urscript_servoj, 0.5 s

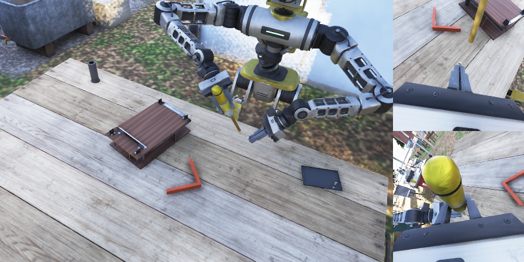R joints 100 48 -106 113 74 -21 57, 504 -37 270, 48 71 -51, 51 -70 -50, 33. L joints 67 51 -88 114 -114 37 5, 451 70 121, 35 -60 -71, -87 -48 -2, 2. Torso joints 405. Base. Camera 1273 182 921, -66 -28 -70, -44 90 6
servoj([1.7390, 0.8410, -1.8502, 1.9748, 1.2864, -0.3736, 0.9994]) # right
rq_move(178) # right
servoj([1.1728, 0.8957, -1.5389, 1.9877, -1.9921, 0.6479, 0.0859]) # left
rq_move(251) # left
set_torso([0.405])
set_base([0.000, 0.000, 0.0000])

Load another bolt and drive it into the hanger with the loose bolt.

servoj([1.6863, 0.8317, -1.8290, 1.9868, 1.1705, -0.3793, 1.0818]) # right
rq_move(200) # right
servoj([1.1452, 0.8314, -1.5027, 1.9730, -2.0620, 0.6304, 0.1725]) # left
rq_move(255) # left
set_base([0.000, 0.000, 0.0002])
